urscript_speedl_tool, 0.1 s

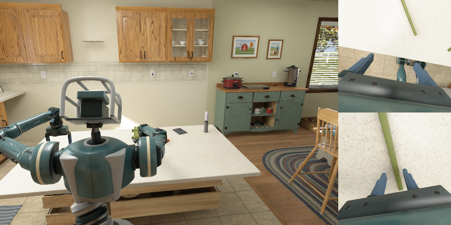R -183 758 1437, 0 100 0, -84 0 54, 44. L -664 560 1170, 0 100 0, 99 0 12, 110. Base. Camera 1568, 0 29 96, 100 0 0

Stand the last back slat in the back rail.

speedl(in_tool([-0.003, 0.004, 0.088, 0.00, 0.00, 0.00]), a=5) # right
rq_move(162) # right
speedl(in_tool([0.000, 0.000, 0.000, 0.00, 0.00, 0.00]), a=5) # left
rq_move(1) # left
set_base([0.000, 0.000, 0.00])
